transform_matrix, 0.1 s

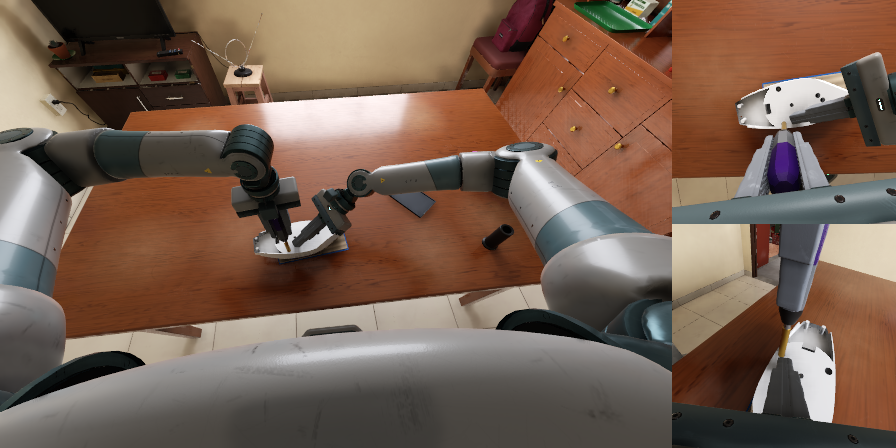R 444 76 60, -30 74 -60, 92 38 1, 0. L 428 106 166, -1 0 -100, 14 -99 0, 29. Base. Camera 120 -7 706, 50 -5 -86, -9 -100 0
right matrix: -0.234 0.924 -0.302 0.444 0.550 0.382 0.743 0.076 0.802 0.008 -0.598 0.060; gripper: 0.000
left matrix: 0.991 0.137 -0.010 0.428 0.137 -0.991 -0.003 0.106 -0.011 0.002 -1.000 0.166; gripper: 0.029
base: 0.000 0.000 0.000

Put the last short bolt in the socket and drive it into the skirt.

right matrix: -0.235 0.923 -0.304 0.441 0.568 0.384 0.727 0.076 0.788 -0.002 -0.615 0.047
left matrix: 0.991 0.137 -0.010 0.428 0.137 -0.991 -0.005 0.107 -0.010 0.004 -1.000 0.161; gripper: 0.000
